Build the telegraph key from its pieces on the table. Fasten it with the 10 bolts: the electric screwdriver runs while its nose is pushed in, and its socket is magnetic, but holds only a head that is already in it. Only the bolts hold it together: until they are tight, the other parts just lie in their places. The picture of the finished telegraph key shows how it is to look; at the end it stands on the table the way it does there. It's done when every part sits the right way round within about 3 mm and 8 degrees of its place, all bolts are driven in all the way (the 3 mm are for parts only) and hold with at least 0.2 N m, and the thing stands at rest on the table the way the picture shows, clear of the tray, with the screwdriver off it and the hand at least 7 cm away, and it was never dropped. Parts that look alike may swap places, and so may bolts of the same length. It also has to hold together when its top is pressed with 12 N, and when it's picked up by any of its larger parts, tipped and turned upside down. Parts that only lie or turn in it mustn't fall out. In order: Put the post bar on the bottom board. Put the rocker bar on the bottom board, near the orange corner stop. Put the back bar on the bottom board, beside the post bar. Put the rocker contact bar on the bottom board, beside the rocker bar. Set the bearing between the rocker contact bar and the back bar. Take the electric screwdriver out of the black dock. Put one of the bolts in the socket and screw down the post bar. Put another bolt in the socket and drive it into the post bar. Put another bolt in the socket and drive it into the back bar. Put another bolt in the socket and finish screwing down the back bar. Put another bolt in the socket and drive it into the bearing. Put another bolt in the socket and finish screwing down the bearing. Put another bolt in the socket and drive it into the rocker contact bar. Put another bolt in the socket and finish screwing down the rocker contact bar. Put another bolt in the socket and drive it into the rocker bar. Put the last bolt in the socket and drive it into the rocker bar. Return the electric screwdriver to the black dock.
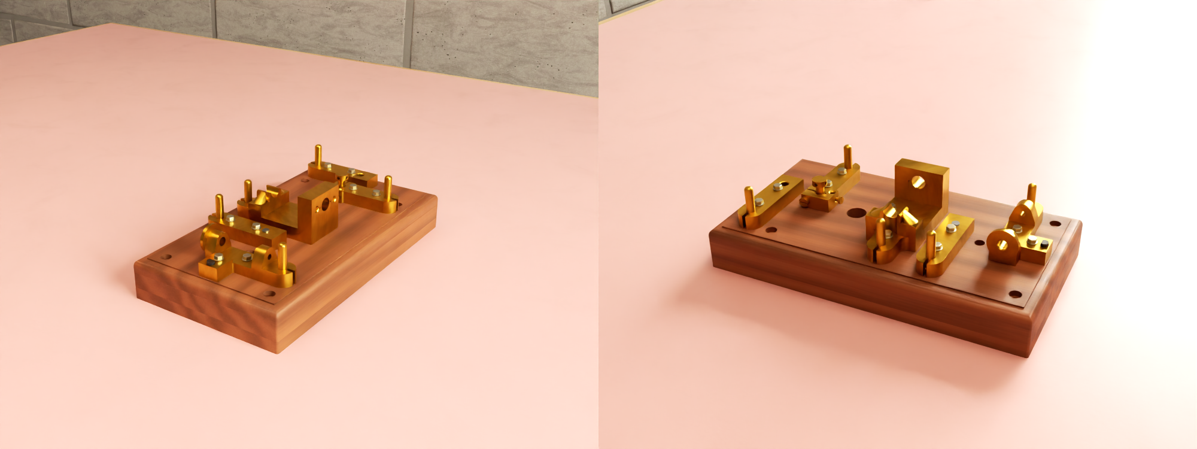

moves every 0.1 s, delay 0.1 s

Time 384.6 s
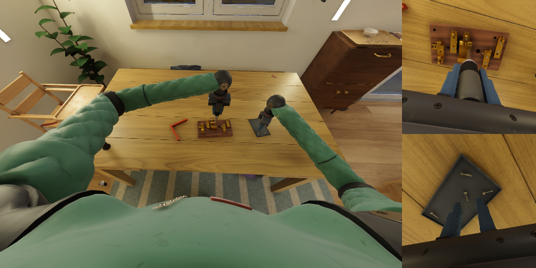C558 R598681381500600500454500411026e651640267 L523647383500600501600500495031e400604358

hold
hold
L499502499
hold
L500502498
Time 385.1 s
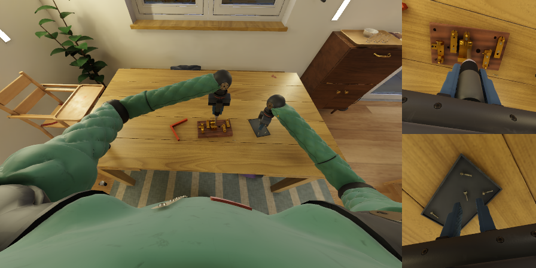C558 R598681381500600500454500411026e651640267 L523647383500600501600500495031e402612355

hold
hold
hold
hold
L499503498
